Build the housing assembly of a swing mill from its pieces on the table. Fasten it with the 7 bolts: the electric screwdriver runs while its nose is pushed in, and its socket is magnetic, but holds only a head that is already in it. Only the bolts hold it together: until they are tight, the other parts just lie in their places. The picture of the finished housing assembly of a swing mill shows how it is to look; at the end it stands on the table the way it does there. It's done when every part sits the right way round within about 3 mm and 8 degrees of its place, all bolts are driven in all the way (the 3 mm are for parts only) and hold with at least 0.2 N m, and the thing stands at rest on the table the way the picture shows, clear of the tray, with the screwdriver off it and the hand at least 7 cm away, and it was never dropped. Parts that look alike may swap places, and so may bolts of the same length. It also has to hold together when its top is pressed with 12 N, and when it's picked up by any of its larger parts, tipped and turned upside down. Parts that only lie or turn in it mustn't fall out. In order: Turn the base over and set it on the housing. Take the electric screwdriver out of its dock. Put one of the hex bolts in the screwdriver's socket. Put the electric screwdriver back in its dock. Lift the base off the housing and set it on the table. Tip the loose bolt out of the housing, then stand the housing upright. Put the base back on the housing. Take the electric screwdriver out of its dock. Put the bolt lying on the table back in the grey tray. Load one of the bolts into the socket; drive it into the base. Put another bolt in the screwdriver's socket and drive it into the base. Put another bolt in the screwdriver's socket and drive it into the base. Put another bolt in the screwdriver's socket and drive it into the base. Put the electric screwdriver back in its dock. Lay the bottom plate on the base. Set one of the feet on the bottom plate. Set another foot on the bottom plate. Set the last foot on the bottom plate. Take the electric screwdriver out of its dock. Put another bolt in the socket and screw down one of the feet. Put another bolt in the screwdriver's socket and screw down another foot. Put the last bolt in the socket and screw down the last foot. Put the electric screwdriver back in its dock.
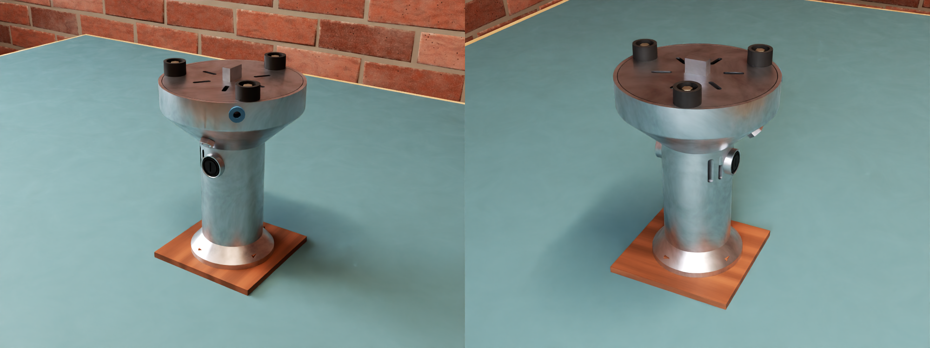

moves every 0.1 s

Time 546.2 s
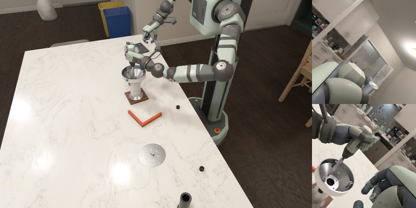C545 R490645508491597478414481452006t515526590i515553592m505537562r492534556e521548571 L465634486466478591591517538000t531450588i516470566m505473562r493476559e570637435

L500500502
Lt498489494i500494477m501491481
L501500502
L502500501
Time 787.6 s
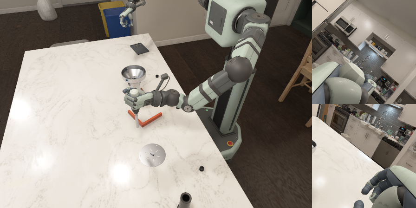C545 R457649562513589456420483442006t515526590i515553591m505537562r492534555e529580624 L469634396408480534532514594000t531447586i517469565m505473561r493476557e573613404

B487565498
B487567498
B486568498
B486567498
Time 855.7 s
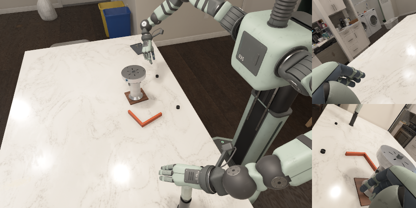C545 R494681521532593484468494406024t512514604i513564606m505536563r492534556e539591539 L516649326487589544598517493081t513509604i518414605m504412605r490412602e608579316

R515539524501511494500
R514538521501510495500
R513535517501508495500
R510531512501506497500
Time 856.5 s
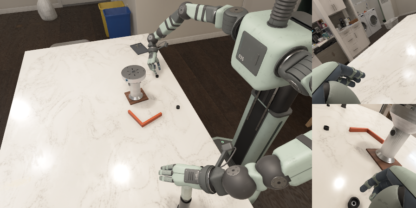C545 R501706531537590479452500412024t513514604i513564606m505536563r492534556e541615542 L516649326487589544598517493081t513509604i518414605m504412605r490412602e608579316

hold
hold
hold
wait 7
R501500499t500501500i500499500
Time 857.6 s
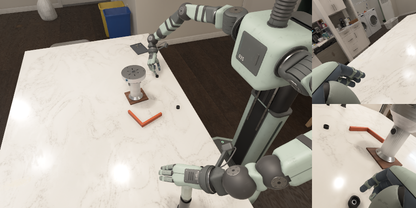C545 R501707531537591479452499412024t513514604i513564606m505536563r492534556e541617542 L516649326487589544598517493081t513509604i518414605m504412605r490412602e608579316

R499503496
R497506493t500502500i500498500
R497508494t500503500i500497500
R499509497t500505499i500494499m500500498r500500498
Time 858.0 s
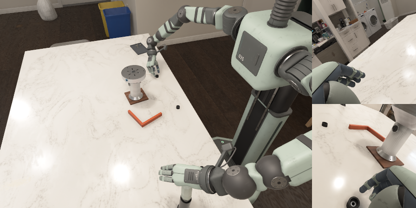C545 R500710529537591479452500412020t513516604i513562606m505536562r492534556e540619541 L516649326487589544598517493081t513509604i518414605m504412605r490412602e608579316

R501508498t500506499i500494499m500500497
R502507498t500506499i500495499r500500497
Ri500497500m500500497
Rt500503500i500497500m500500497r500500498
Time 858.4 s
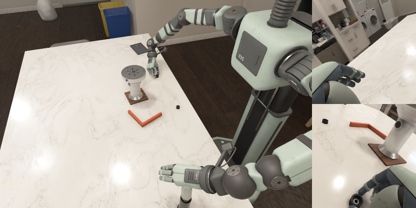C545 R500713529537591479452499412012t513522603i513556605m506536559r492534553e540623540 L516649326487589544598517493081t513509604i518414605m504412605r490412602e608579316

R501499500t500497501i500503501m500500502r500500503
Rm500501503
hold
Rt500500501i500498500m500500502r500500501
Rt500504501i500494500
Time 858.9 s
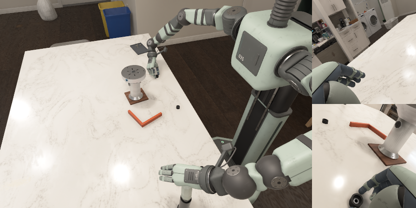C545 R500713529537591479452499412016t513520604i513559606m506537561r492534556e540623540 L516649326487589544598517493081t513509604i518414605m504412605r490412602e608579316

Rt500505500
Rt500506500i500494500
Rt500506500i500494500
Rt500502499i500498499
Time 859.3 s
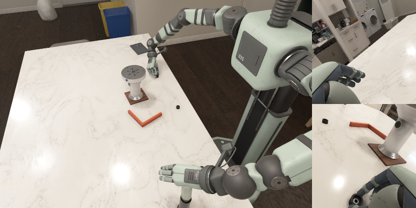C545 R500713529537591479452499412009t513524605i513554606m506536562r492534556e540623540 L516649326487589544598517493081t513509604i518414605m504412605r490412602e608579316

Rt500505498i501494498m500500499r500500499
Rt500506498m500500497r500500497
Rt500507498i501493498
Rm500500497
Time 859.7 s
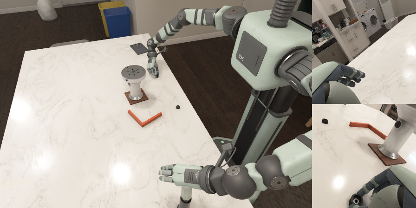C545 R500713529537591479452499412008t512524604i513553605m506536560r492534553e540623540 L516649326487589544598517493081t513509604i518414605m504412605r490412602e608579316

Rt501507499m500500497r500500498
Rr500500498
Rm500500498r500500498
Rr500501498
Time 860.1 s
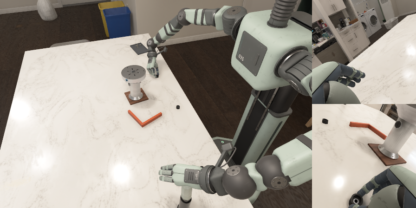C545 R500713529537591479452499412008t513524605i513553605m506536557r492534551e540623540 L516649326487589544598517493081t513509604i518414605m504412605r490412602e608579316

hold
hold
Rm500501499
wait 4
R501496500
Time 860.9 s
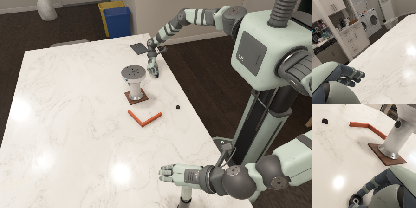C545 R500712529537591479452499412008t513524605i513553605m506537556r492535550e540623540 L516649326487589544598517493081t513509604i518414605m504412605r490412602e608579316

R501492500
R502493499
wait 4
R501499500
hold
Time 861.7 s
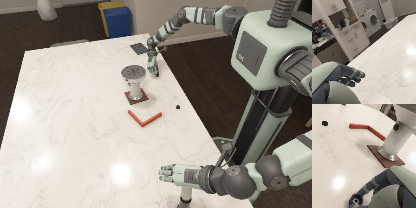C545 R500711529537591479452499412008t513524605i513553605m506537556r492535550e540620540 L516649326487589544598517493081t513509604i518414605m504412605r490412602e608579316

hold
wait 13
R501497500
R500490500
R499481499
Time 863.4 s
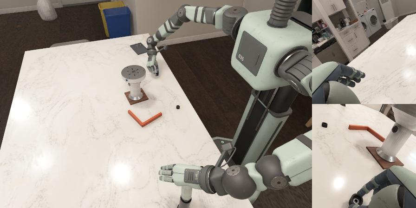C545 R500708529537591479452499412008t513524605i513553605m506537556r492535550e540618541 L516649326487589544598517493081t513509604i518414605m504412605r490412602e608579316

R496471493500502500500
R493464486500503499500
R491459483500504499500
R488456481500505500500
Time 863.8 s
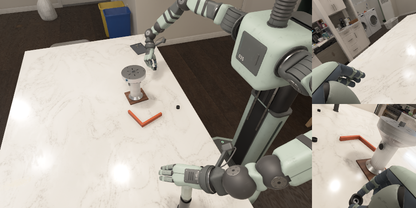C545 R496694524537590478448500414008t513525605i513553605m506537556r492535550e540603542 L516649326487589544598517493081t513509604i518414605m504412605r490412602e608579316

R487456479500506500500
R486457478500506500500
R485458476500506500500
R484460474500507500500
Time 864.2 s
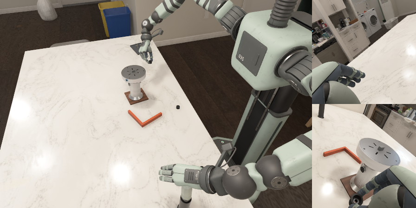C545 R489673512534591474439500420008t513525605i513553605m506537556r492535550e542588541 L516649326487589544598517493081t513509604i518414605m504412605r490412602e608579316

R484463471500507499500
R485466470500507499500
R484470467500508500500
R483474464499509500500
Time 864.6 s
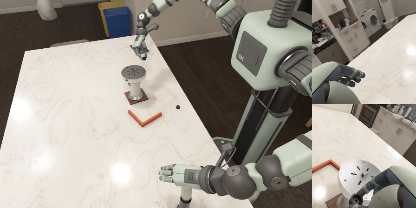C545 R481659498532590471430501428008t513525605i513553605m506538556r492535550e542578537 L516649326487589544598517493081t513509604i518414605m504412605r490412602e608579316

R480478461499510500500
R478483459500510500500
R476492459500510500500
R477501461500510500500
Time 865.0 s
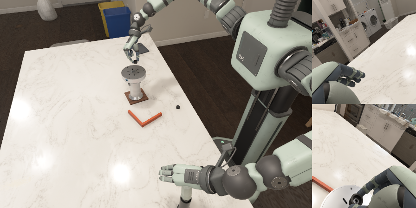C545 R471654479527590466420502440008t513525605i513553605m506538556r492535550e537574530 L516649326487589544598517493081t513509604i518414605m504412605r490412602e608579316

R482510465500509501500
R487516473500507501500
R492520483499504500500
R496520493499502500500
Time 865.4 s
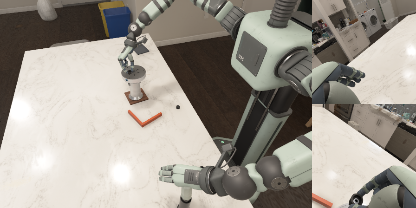C545 R465662469525590464415502447008t513525605i513553605m506538556r492535550e530578522 L516649325487589544598517493081t513509604i518414605m504412605r490412602e608578316

R499517499500501501500i501494499
R501512501
hold
R501501501
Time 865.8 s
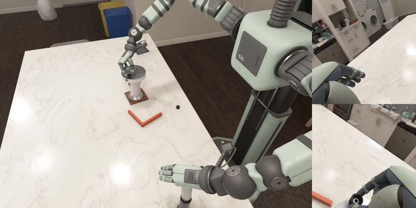C545 R465666469524590463415501447008t513525605i513553606m506537555r492535550e528581521 L516649326487589544598517493081t513509604i518414605m504412605r490412602e608578316

Ri501493498
hold
R501499501
hold
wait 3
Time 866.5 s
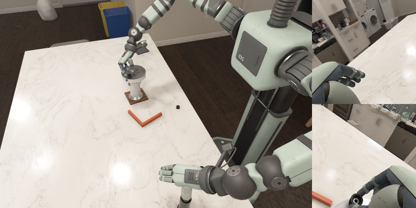C545 R465666469524590464415501447008t513525605i513553606m506537555r492535550e528581521 L516649326487589544598517493081t513509604i518414605m504412605r490412602e608579316

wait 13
Rt501507498
hold
R501500500
R500503500
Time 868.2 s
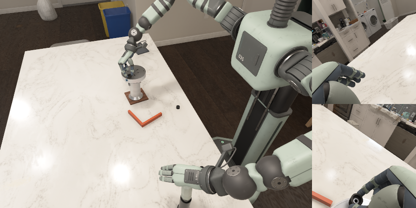C545 R465667469524590464415501447008t513525605i513553606m506537555r492535550e528582521 L516649326487589544598517493081t513509604i518414605m504412605r490412602e608578316

R500503500499500501500
R500501500
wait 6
R501500500
hold
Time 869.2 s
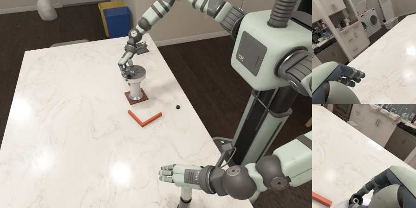C545 R464668468523590463415500447008t513525605i513553606m506537555r492535550e527583521 L516649326487589544598517493081t513509604i518414605m504412605r490412602e608578316

R501500501
R501501501
hold
Rt500507498
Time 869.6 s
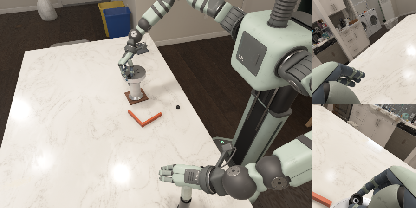C545 R464668468523590463415500447008t513525605i513553606m506537555r492535550e527583521 L516649326487589544598517493081t513509604i518414605m504412605r490412602e608578316

hold
hold
hold
hold
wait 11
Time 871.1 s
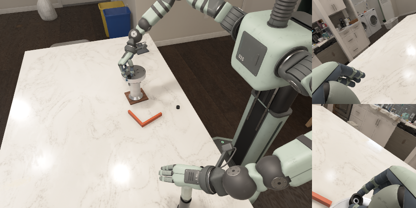C545 R464668468523590463415500447008t513525604i513553606m506537555r492535550e527583521 L516649326487589544598517493081t513509604i518414605m504412605r490412602e608579316

Re496497492
hold
R502500500
hold
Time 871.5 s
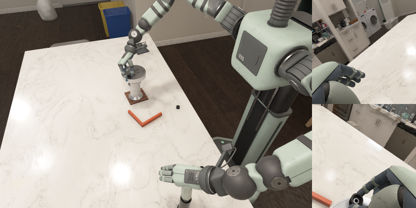C545 R464668468523590463415500448008t513525604i513553606m506537555r492535550e527582519 L516649326487589544598517493081t513509604i518414605m504412605r490412602e608578316

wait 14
Rt501506498
hold
Rt500503499i500497499
Rt500500501i500500501
Rt500499500i500501500
hold
Rt500499500i500501499
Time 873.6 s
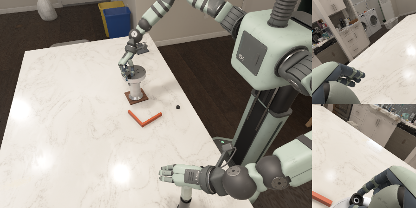C545 R464668468523590463415500447010t513524604i513555606m506537555r492535550e527582519 L516649326487589544598517493081t513509604i518414605m504412605r490412602e608578316

Rt500498500
Rt500494500i500505500
Rt500491500i500507500m500499503r500499503
Rt500490500m500499504r500499504
Rt500492500m499500505r500499504
